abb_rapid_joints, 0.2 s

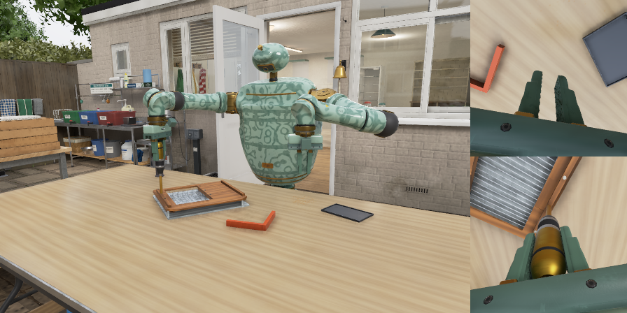R joints 105 27 -93 65 -122 110 82, 626 -205 953, 1 0 -100, 98 17 1, 30. L joints 72 62 -56 119 129 -129 129, 437 301 922, 0 0 -100, -49 87 0, 18. Torso joints 258. Base. Camera 1457 729 1182, -80 -56 -19, -57 82 -2
T_ROB_R: MoveAbsJ [105.3,27.3,-92.8,65.0,-122.0,110.3,82.1], vmax, fine, tool0;
T_ROB_R: g_MoveTo 30.2;
T_ROB_L: MoveAbsJ [72.4,62.1,-56.5,119.5,128.8,-129.3,128.6], vmax, fine, tool0;
T_ROB_L: g_MoveTo 17.7;
Set_torso [257.9];
Set_base [0.0,0.0,0.0];

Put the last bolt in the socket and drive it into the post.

T_ROB_R: MoveAbsJ [104.9,27.1,-93.2,64.7,-122.2,110.1,82.0], vmax, fine, tool0;
T_ROB_R: g_MoveTo 17.6;
T_ROB_L: MoveAbsJ [72.5,62.0,-56.5,119.3,128.8,-129.4,128.6], vmax, fine, tool0;
Set_base [0.0,0.1,0.0];
